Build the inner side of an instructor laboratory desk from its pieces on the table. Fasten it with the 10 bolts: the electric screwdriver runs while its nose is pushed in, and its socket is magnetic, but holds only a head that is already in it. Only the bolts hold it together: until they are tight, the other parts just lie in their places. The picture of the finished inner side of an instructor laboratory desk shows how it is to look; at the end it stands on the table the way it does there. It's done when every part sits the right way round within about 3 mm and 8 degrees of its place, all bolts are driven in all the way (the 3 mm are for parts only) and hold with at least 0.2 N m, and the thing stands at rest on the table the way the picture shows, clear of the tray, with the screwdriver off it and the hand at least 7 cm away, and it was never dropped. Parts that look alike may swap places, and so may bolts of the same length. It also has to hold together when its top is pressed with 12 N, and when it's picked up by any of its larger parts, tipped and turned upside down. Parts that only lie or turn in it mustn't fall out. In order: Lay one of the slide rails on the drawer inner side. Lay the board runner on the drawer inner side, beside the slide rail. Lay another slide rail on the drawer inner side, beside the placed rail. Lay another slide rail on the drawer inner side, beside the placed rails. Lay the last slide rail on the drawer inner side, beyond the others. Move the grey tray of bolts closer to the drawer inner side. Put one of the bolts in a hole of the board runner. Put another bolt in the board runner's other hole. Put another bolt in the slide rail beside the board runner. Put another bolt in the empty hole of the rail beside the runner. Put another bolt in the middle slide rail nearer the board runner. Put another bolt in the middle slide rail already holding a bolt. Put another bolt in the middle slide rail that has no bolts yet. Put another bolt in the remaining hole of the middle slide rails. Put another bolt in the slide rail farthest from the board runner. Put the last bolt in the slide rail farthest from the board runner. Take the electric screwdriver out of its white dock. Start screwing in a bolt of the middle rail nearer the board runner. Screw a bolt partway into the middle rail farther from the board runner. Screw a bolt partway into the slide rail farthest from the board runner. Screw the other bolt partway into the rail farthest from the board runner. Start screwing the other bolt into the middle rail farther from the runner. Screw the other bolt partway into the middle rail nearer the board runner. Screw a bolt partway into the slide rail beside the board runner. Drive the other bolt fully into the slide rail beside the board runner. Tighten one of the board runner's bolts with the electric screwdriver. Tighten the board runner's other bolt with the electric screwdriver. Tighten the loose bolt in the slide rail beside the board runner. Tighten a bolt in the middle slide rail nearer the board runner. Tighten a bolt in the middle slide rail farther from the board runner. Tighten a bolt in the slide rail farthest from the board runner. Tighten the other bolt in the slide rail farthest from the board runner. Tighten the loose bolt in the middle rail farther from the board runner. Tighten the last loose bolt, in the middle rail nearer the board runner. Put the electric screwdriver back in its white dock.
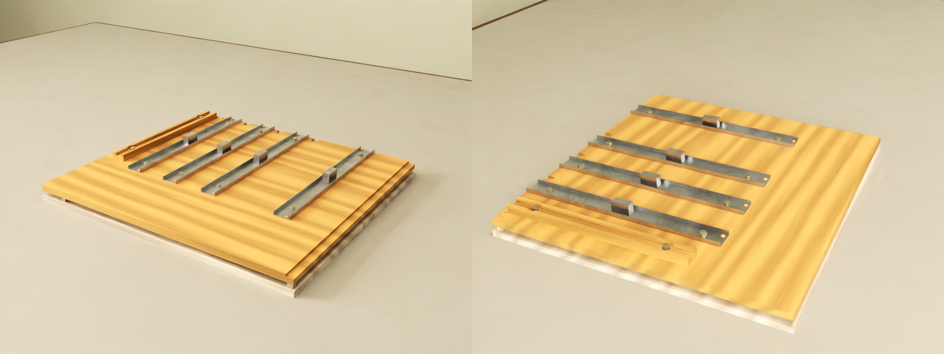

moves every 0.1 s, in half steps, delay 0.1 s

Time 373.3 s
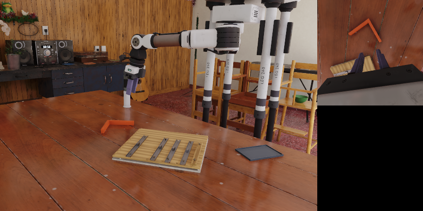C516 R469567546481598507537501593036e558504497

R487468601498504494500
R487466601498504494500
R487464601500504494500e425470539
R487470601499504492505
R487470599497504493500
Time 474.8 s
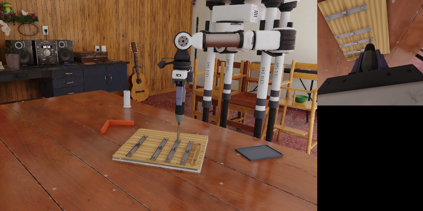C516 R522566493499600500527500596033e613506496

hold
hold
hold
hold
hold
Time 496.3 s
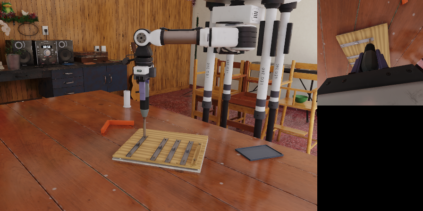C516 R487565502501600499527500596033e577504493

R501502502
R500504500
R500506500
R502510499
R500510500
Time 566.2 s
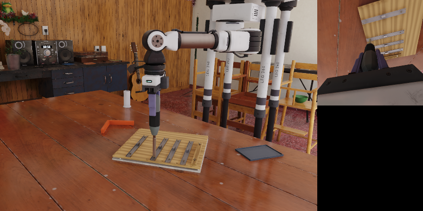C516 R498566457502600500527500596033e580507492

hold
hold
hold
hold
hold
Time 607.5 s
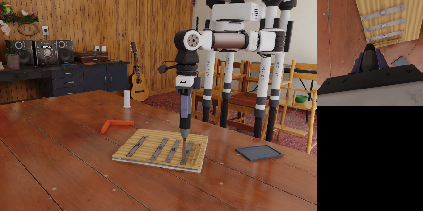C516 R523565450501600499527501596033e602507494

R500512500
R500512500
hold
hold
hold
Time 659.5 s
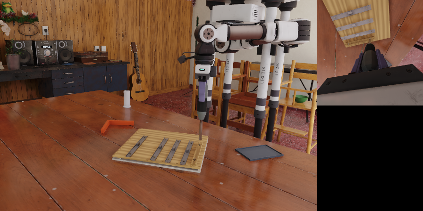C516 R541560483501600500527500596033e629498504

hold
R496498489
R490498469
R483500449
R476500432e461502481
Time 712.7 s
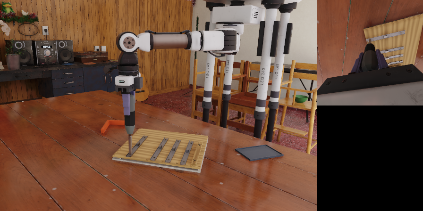C516 R477567463501600500527500596034e560507497

R500466500
R500460500
R500470500e497480503
R500486500
R500496500
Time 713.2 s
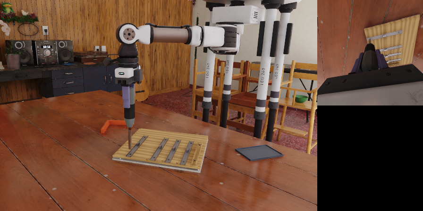C516 R476561463501600500527500596034e560504497

hold
hold
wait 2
R501498508
R505496524
R508496544
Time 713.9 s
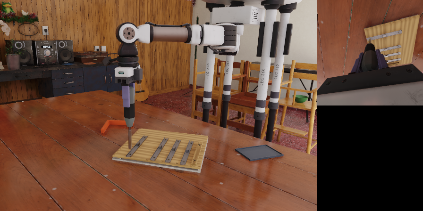C516 R476561464501600500527500596034e560503497

R513494561
R517494577e538488492
R518494585
R518494587
R518496585e526490496
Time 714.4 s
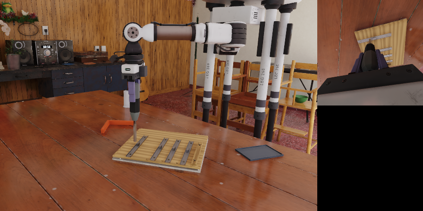C516 R481560482501600499527501596034e570501494

R515496580
R514496570
R511498558
R510504543
R506508528
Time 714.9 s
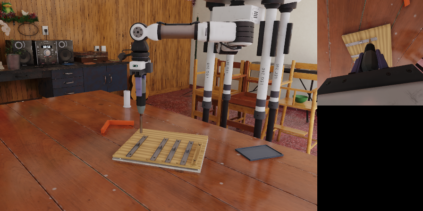C516 R485560500501600499527500596034e574500494

R503504514e500496500
hold
hold
hold
hold
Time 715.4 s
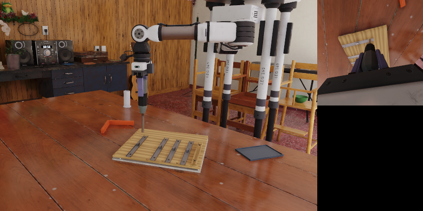C516 R485561503501600500527500596034e575500494

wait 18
R502500499
R508506499
R515512499
R510510498
R504506499
R500504500
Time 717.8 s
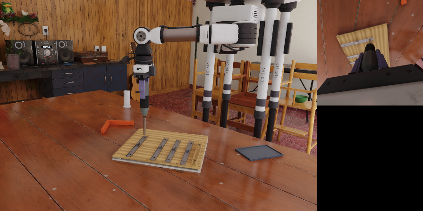C516 R487563502501600500527500596034e576502493

R501504502
R503502501
R502502499
R500502500
R500502500
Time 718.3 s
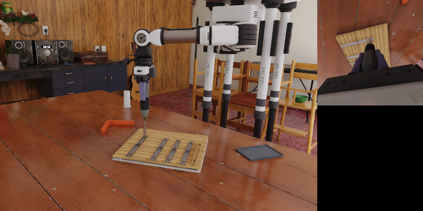C516 R487565502501600500527500596034e577502493

R500502500
R500502500
R500506500
R500510500
R500512500
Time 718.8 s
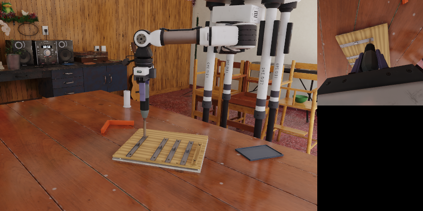C516 R487565502501600500527500596034e576503493

R500512500
R500512500
R500512500
hold
hold
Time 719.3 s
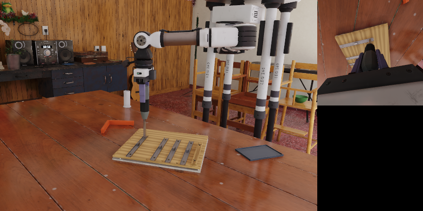C516 R487567502501600500527500596033e576504493

hold
hold
hold
hold
R500510500
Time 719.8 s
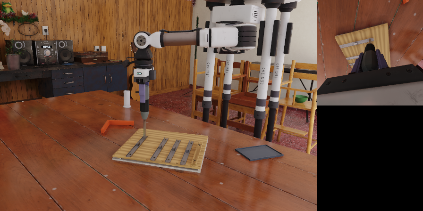C516 R487567502501600500527500596033e576504493

hold
R500510500
hold
hold
hold
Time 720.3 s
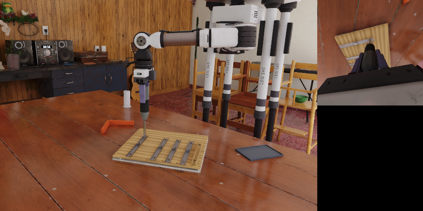C516 R487567502501600500527500596033e576504493

R500510500
hold
hold
hold
R500510500
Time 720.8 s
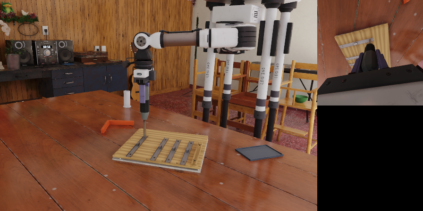C516 R487567502501600500527500596033e576504493

hold
hold
hold
hold
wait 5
R500502500
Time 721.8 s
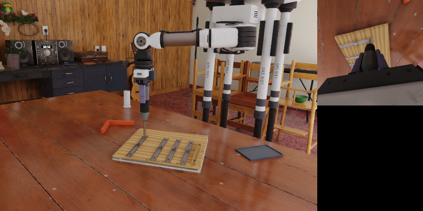C516 R487567502501600500527500596033e576504493

R500484500e503486501
R503470501
R503464501
R508466499
R521482494
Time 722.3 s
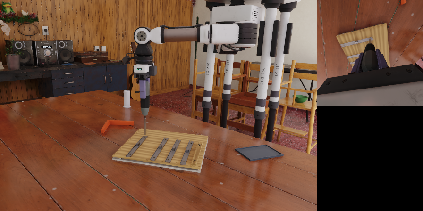C516 R488561502501600500527500596033e577501493

R539496489e539492500
R553500486
R559498486
R556496485
R549500488
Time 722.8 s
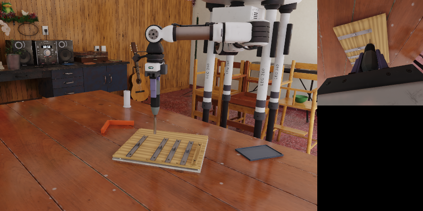C516 R501561499501600500527500596033e590500493

R539500489e537496503
R528498494
hold
hold
hold
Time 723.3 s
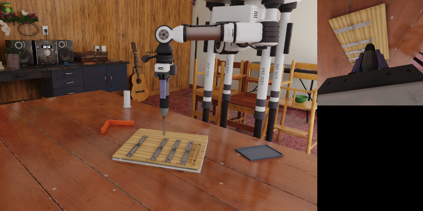C516 R507561497501600500527500596033e596500494

hold
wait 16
R506502498
R514508497
R514512497
R506508500
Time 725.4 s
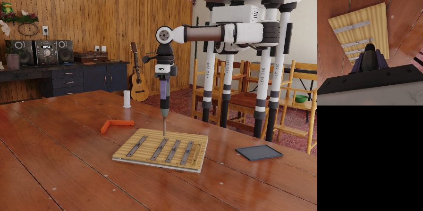C516 R508562497501600500527500596033e598501494

R500506500
R500504500
R500504500
R501502502
R500502500
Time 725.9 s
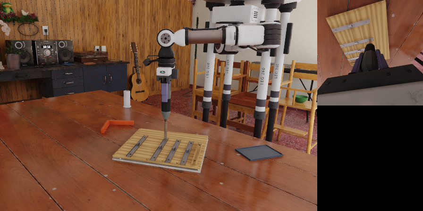C516 R509565496501600500527500596033e598502493

hold
R500502500
R500502500
R500506500
R502510499
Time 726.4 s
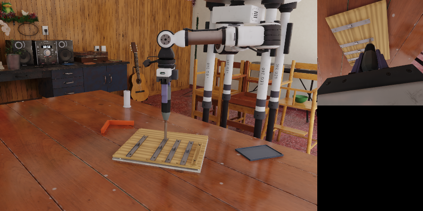C516 R509565496501600500527500596033e598502493

R500512500
R500514500
R500512500
hold
R500508500
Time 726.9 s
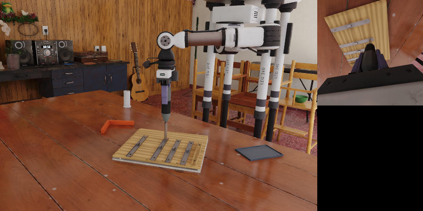C516 R509567496502600499527500596033e598503493

hold
hold
hold
hold
hold
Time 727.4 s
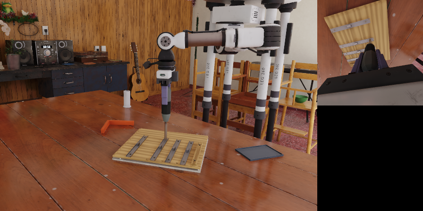C516 R509567496502600500527500596033e598503493

R500508500
R500510500
R500512500
hold
hold
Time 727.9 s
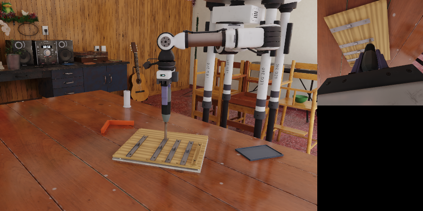C516 R509567496501600500527500596033e598504493

hold
hold
R500510500
hold
hold
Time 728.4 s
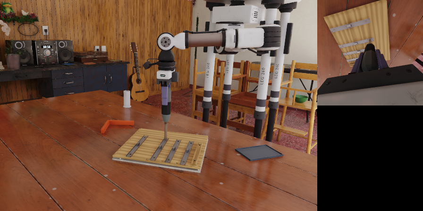C516 R509567496501600500526500597033e598504493

hold
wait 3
R500504500
R500488500e501486502
R500472500
R498466501
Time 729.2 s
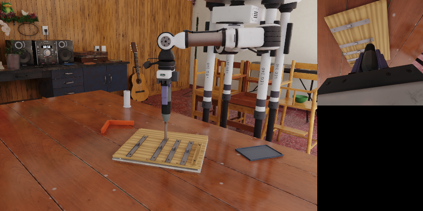C516 R509566496501600500527500596033e598502494

R504466500
R518480497
R529492493
R537498490
R537500490e535496508
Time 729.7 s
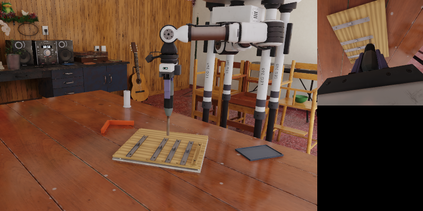C516 R513561495501600500527500596033e604500495

R533498492
R525498493
R512498498
hold
hold
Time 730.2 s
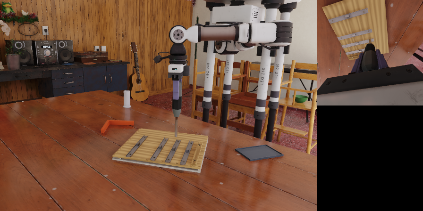C516 R519561494501600500527500596033e609500496

hold
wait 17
R506502498
R514508497
R516512496
R510508498
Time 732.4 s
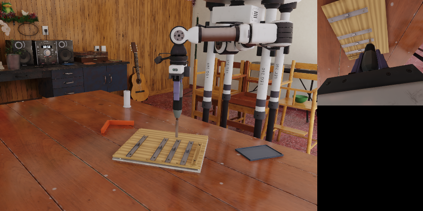C516 R521562493501600500527500596033e610501496

R503506501
R500504500
R500504500
R500502500
R500502500
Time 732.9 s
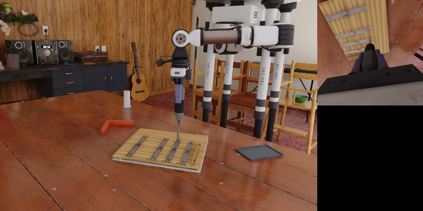C516 R521565493501600500527500596033e611502496

hold
R502502499
R501502502
R500506500
R500510500
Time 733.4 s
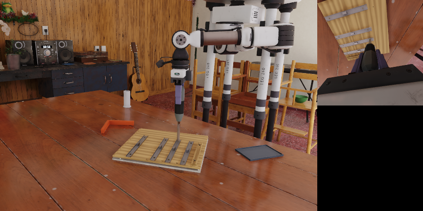C516 R521565493501600500527500596033e611502496

R500514500
R500514500
R500512500
hold
R500508500
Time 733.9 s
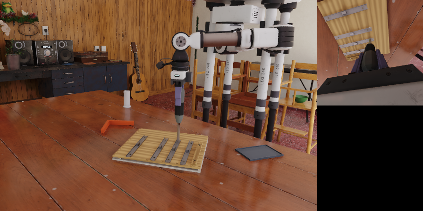C516 R521567493501600500527500596033e611503496

hold
hold
hold
hold
hold
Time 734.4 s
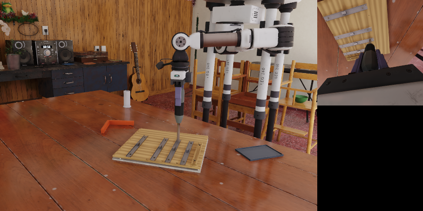C516 R521567493501600500527500596033e611504496

R501508502
R501510502e500498500
R500512500
hold
hold
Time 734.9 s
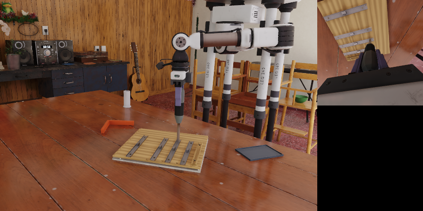C516 R521567493501600499527500596033e611503496

hold
hold
hold
hold
R500510500
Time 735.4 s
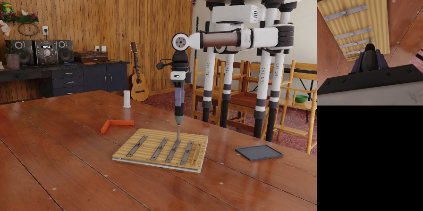C516 R521567493501600500526500596033e611503496

hold
hold
hold
hold
hold
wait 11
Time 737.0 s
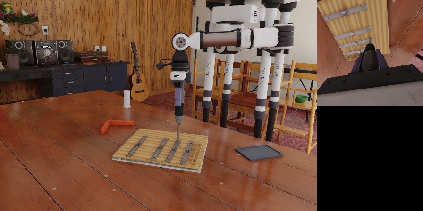C516 R521567493501600499527500596033e611503496

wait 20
R500498500
R502480499
R502468499
R500462500
R501470502
hold
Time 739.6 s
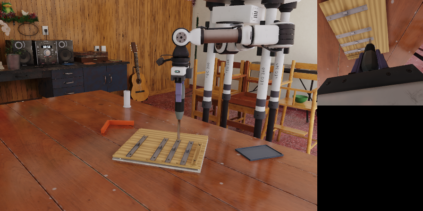C516 R521561493501600500527500596033e611500496

hold
hold
hold
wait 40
R500494500
R498476501e497482503
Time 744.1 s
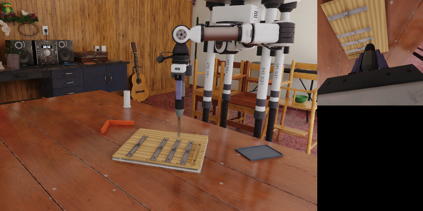C516 R521561493501600500527500596033e611500496

R498454501
R494430513500502500500
R487418528e486458503
R473430553500506500500
R461452573500508500500e461466498
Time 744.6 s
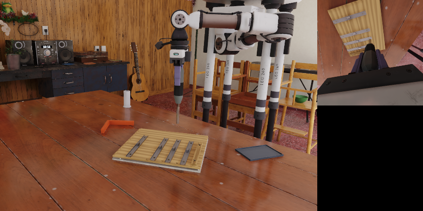C516 R519545499501600500529500596033e608492497

R456474585500508500500
R454486593500508500500
R453494595500510500500e436484495
R455498594500510500500
R455498594500508500500
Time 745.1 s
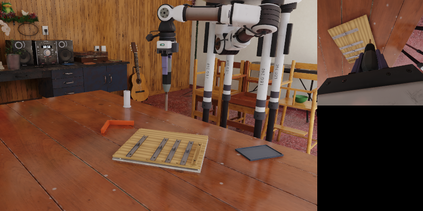C516 R507541523501600499536500593033e592487496

R454498597500508500500e422484502
R453498595500510500500
R454498593500510500500e414482511
R454498593502510499500
R453496595503508501500
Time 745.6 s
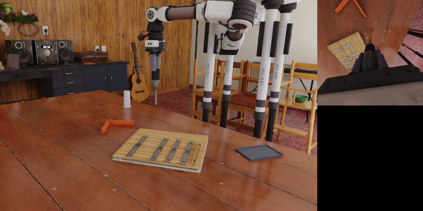C516 R495542548502600499544500590033e570483499

R453496595501508502500
R453496595500510500500e401512527
R455498594500510500500
R455500594500508500500
R454498593501508502500
